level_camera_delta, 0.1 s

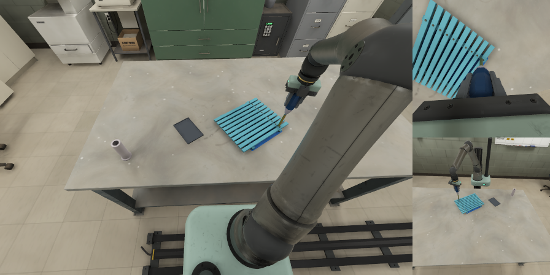R 374 491 524, 0 100 1, 96 1 -28, 33. Base. Camera 670, 0 82 57, 100 0 0

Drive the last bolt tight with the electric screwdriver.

R499494501500500500490
